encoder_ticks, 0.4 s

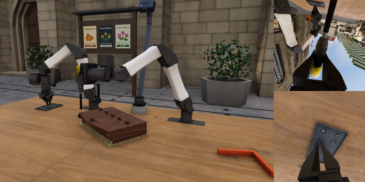R joints -69 11 115 53 90 -100, 133 -612 23, 1 -2 -100, -52 86 -2, 12. L joints 48 26 96 -33 34 0, 321 -198 226, -24 -97 1, 97 -24 2, 29. Camera 1119 433 368, -91 -37 -19, -38 93 1
1263,2178,3355,2646,3072,908,12,2591,2338,3141,1673,2434,2050,29

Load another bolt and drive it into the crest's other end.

1263,2190,3355,2641,3072,908,12,2591,2338,3141,1673,2434,2050,24
